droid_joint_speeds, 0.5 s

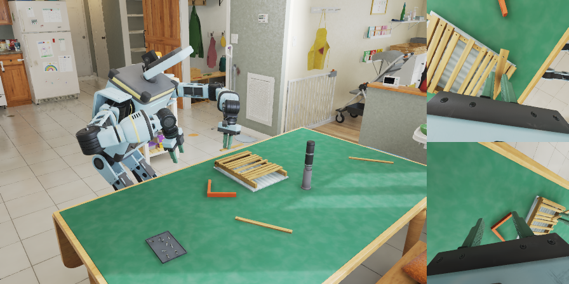R joints 104 73 -64 119 -77 85 45, 439 -305 183, 6 33 -94, -1 94 33, 59. L joints 122 8 -92 68 -80 81 -44, 573 -20 135, -5 -18 -98, -97 23 1, 15. Torso joints 367. Base. Camera 1090 -1533 804, -34 86 -37, 93 36 0

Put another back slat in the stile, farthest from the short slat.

[0.00, 0.00, 0.00, 0.00, 0.00, 0.00, 0.00, 0.46, -0.09, -0.06, -0.10, -0.13, -0.13, 0.03, -0.64, 1.00, 0.000, 0.000, 0.000, 0.000]
